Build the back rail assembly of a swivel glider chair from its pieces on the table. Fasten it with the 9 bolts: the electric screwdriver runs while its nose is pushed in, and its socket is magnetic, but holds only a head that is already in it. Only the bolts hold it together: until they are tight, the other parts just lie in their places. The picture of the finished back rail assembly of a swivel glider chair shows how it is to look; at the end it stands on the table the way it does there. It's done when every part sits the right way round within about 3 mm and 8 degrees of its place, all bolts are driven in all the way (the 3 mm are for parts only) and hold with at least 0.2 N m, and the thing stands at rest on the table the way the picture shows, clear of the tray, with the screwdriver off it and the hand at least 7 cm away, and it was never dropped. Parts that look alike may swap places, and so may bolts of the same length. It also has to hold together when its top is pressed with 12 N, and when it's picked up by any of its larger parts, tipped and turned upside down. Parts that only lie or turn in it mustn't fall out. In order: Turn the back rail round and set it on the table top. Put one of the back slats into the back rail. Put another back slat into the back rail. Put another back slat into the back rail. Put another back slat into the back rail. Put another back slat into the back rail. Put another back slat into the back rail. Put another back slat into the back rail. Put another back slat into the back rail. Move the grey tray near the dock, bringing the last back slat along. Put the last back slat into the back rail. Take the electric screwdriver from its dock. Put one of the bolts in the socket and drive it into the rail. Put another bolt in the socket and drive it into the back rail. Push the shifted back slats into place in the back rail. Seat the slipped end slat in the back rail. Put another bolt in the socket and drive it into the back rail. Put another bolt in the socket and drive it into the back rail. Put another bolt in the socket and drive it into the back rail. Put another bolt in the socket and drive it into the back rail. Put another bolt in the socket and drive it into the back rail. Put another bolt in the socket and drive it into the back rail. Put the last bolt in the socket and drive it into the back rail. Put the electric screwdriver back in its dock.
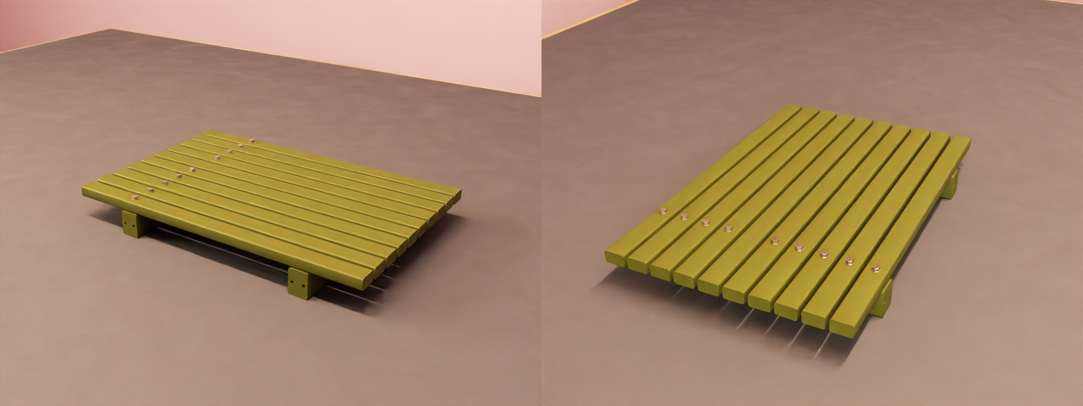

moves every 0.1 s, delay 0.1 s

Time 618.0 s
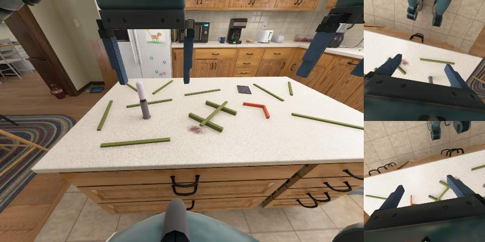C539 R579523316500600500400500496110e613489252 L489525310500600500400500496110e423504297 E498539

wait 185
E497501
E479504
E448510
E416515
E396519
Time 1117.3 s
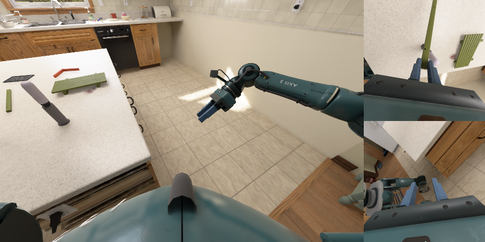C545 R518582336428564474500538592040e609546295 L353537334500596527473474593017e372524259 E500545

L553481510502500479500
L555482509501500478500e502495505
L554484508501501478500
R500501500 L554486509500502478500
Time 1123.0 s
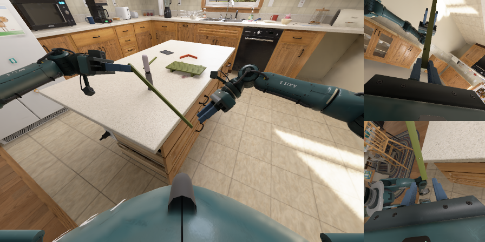C545 R518583336428564474501539592040e609546295 L461542353600507497501539592017e383543283 E500545

B513461565
B513461564
B513461563
B512462561
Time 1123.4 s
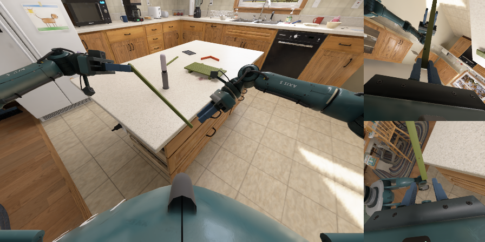C545 R518583335428564474501539592040e609546295 L461542353600507497501539592017e383543283 E500545

B512463560
B512465559
B511466557
B511467555
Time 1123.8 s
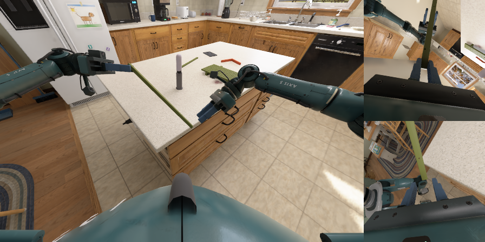C545 R518583336428564474501539592040e609546293 L461542353600507497501539592017e382543285 E500545

B510467553
B510469551
B509470549
B509472546
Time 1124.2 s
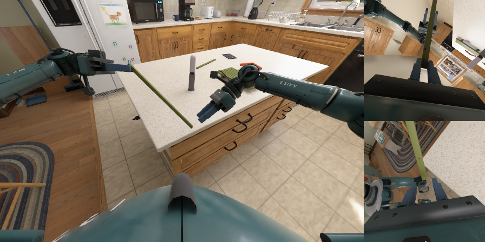C545 R518583336428564474501538592040e609546295 L461542353600507497501539592017e383543283 E500545

B508473543
B508475540
B507477537
B506479535
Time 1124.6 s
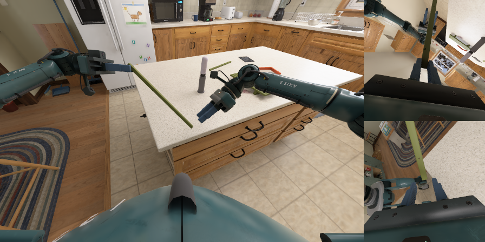C545 R518583336428564474501538592040e609546295 L461542353600507497501539592017e383543283 E500545

B505481531
B505483528
B505485524
B504487521
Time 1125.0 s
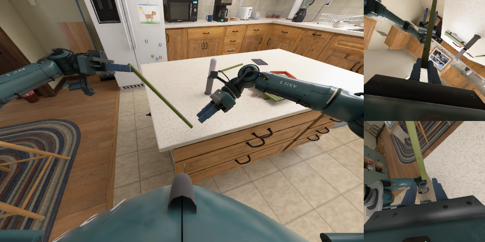C545 R518583336428564474501538592040e609546295 L461542353600507497501539592017e383543283 E500545

B503489518
B502491515
B502493511
B501496507
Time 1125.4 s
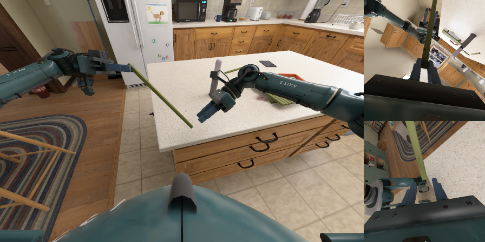C545 R518583336428564474501538592040e609546295 L461542353600507497501539592017e383543284 E500545

B501498504
B501498501
B501496499
B502492499
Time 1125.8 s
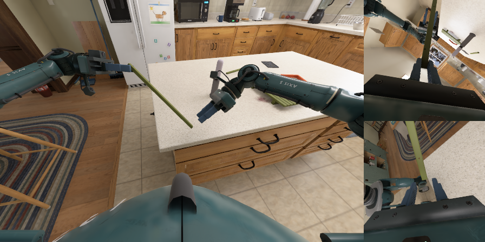C545 R518583335428564474501538592040e609546295 L461542353600507497501539592017e383543283 E500545

B503488499
B505484499
B506480498
B506477498
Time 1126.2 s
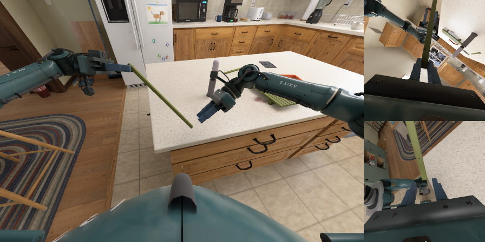C545 R518583336428564474501538592040e609546295 L461542353600507497501539592017e383543284 E500545

B507474498
B508471498
B509468497
B509466497
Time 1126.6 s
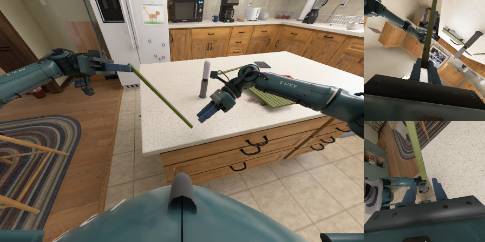C545 R518583335428564474501538592040e609546295 L461542353600507497501539592017e383543283 E500545

B510465497
B510463497
B511462497
B511461496
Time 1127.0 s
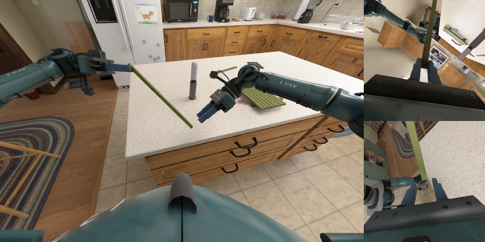C545 R518583336428564474501538592040e609546295 L461542353600507497501539592017e383543284 E500545

B511461496
B511461497
B511462497
B510463497
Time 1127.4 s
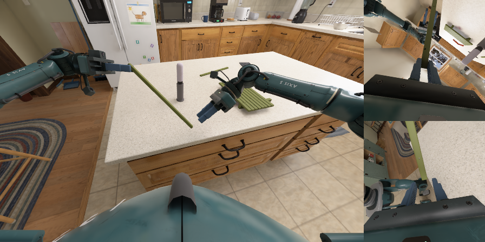C545 R518583336428564474501538592040e609546295 L461542353600507497501539592017e383543283 E500545

B509464497
B509465497
B509468497
B509471497
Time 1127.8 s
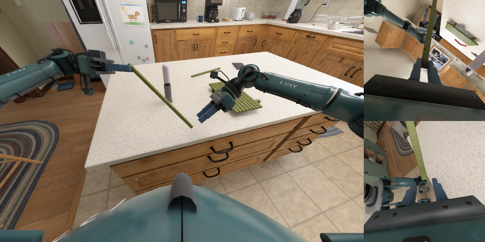C545 R518583336428564474501538592040e609546295 L461542353600507497501539592017e382543283 E500545

B508474498
B507476498
B505480498
B504483498
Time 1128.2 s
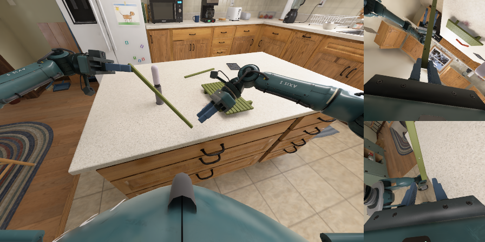C545 R518583336428564474501538592040e608546295 L461542353600507497501539592017e381543283 E500545

B503487499
B503491499
B502495500
hold
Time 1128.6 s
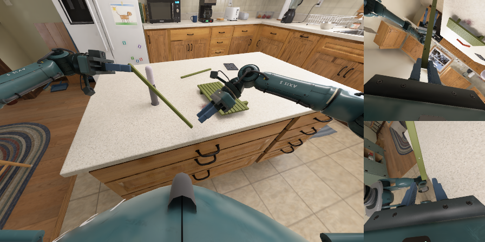C545 R518583335428564474501538592040e609546295 L461542353600507497501539592017e383543283 E500545

hold
hold
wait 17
R498502499500500500503
R492506497
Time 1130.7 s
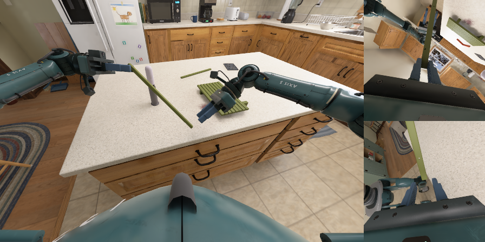C545 R518583336428564474501538592040e609546295 L461542353600507497501539592017e383543283 E500545

R485511495500500500492
R483514494
R485513494501500501489
R488510495
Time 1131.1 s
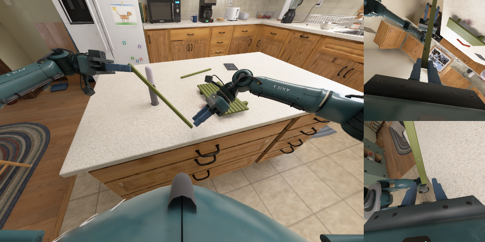C545 R513587334428564474501538592034e607548297 L461542353600507497501539592017e383543283 E500545

R491507497500500500500
R494504499
hold
hold
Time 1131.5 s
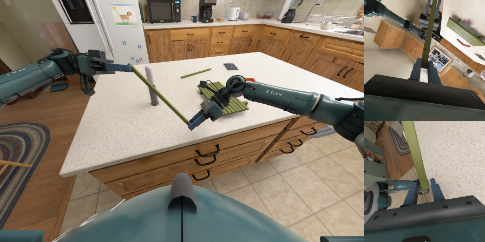C545 R509590332428564474501538592032e606550298 L461542353600507497501539592017e383543283 E500545

R501500500500500500468
hold
hold
hold
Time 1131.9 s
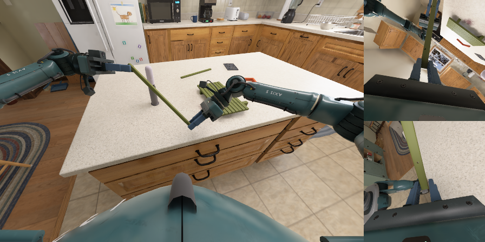C545 R509590332428564474501538592017e606550298 L461542353600507497501539592017e383543283 E500545

hold
hold
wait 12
L500500500500500500517
hold
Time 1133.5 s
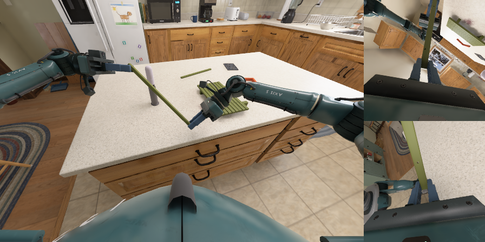C545 R509590332428564474501538592017e606550298 L461542353600507497501539592017e383543283 E500545

hold
hold
L499500500500500500504
L491500500
